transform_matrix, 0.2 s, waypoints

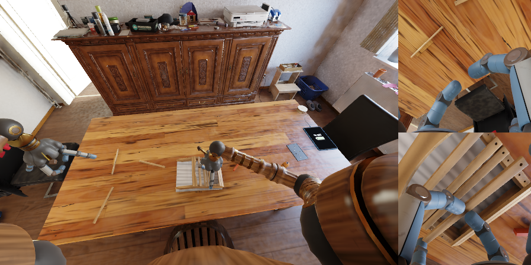R 484 -131 94, 7 8 -99, -9 -99 -8, 7, tips 0 -13 163, 121 0 174, 0 14 162, -122 0 174. L 518 627 318, 0 0 -100, -100 -9 0, 22, tips 0 21 163, 146 0 157, 0 -21 163, -146 0 157. Base. Camera 109 -8 987, 61 -9 -79, -14 -99 0
right matrix: 0.994 -0.090 0.068 0.484 -0.096 -0.992 0.078 -0.131 0.061 -0.084 -0.995 0.094; gripper: 0.007; thumb: 0.000 -0.013 0.163; index: 0.121 0.000 0.174; middle: 0.000 0.014 0.162; ring: -0.122 0.000 0.174
left matrix: 0.087 -0.996 0.003 0.518 -0.996 -0.087 0.000 0.627 0.000 -0.003 -1.000 0.318; gripper: 0.022; thumb: 0.000 0.021 0.163; index: 0.146 0.000 0.157; middle: 0.000 -0.021 0.163; ring: -0.146 0.000 0.157
base: 0.000 0.000 0.000

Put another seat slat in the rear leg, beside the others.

right matrix: 0.993 -0.091 0.069 0.484 -0.097 -0.992 0.079 -0.130 0.061 -0.085 -0.994 0.084; gripper: 0.000; thumb: 0.000 -0.011 0.161; index: 0.122 0.000 0.174; middle: 0.000 0.009 0.159
left matrix: 0.087 -0.996 0.002 0.518 -0.996 -0.087 0.001 0.627 -0.001 -0.002 -1.000 0.318; gripper: 0.023; index: 0.145 0.000 0.158; middle: 0.000 -0.022 0.163; ring: -0.147 0.000 0.157
